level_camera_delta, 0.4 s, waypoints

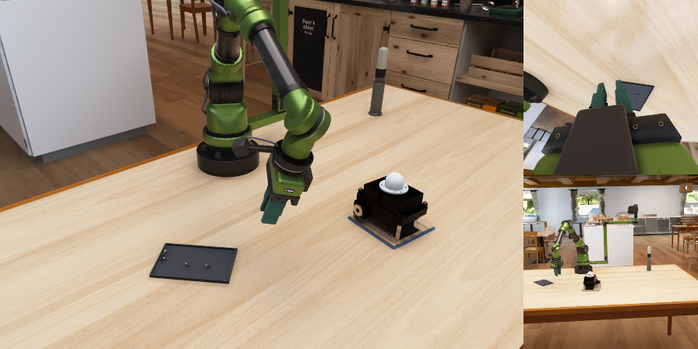R 14 461 699, -26 94 22, 7 25 -97, 19. Camera 553, 0 48 88, 100 0 0

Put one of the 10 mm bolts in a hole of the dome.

R443518482512541530500
